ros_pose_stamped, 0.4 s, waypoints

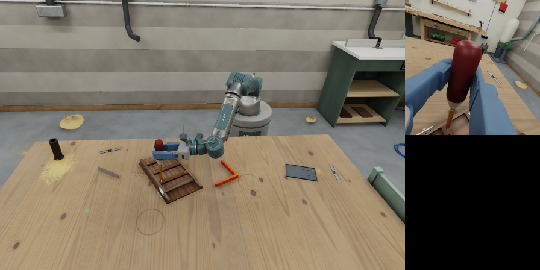R 630 -561 961, -22 -96 -16, -97 22 0, 32. Base. Camera 1542 -480 1654, -82 10 -56, 10 99 3
pose: {position: {x: 0.6299, y: -0.5614, z: 0.9612}, orientation: {x: 0.474, y: -0.597, z: 0.404, w: 0.505}}
gripper: {position: 0.0323}
base: {forward: 0.0000, left: 0.0000, turn_left: 0.000}

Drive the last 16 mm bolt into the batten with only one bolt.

pose: {position: {x: 0.6306, y: -0.5616, z: 0.9559}, orientation: {x: 0.474, y: -0.598, z: 0.405, w: 0.504}}
gripper: {position: 0.0225}
